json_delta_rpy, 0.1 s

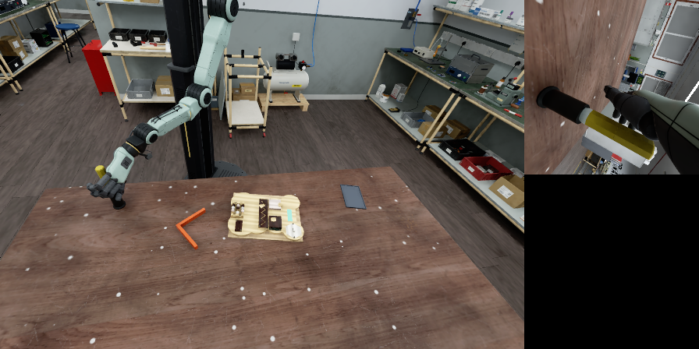R -117 -764 907, -76 -52 -39, 60 -80 -9, 0, tips 80 114 95, 30 97 126, 6 101 133, -18 94 127. Base. Camera 598 -1206 1592, -15 72 -68, 96 28 9

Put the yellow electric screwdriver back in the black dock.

{"arm": {"position": {"x": 16.9, "y": 0.7, "z": 0.6}}}
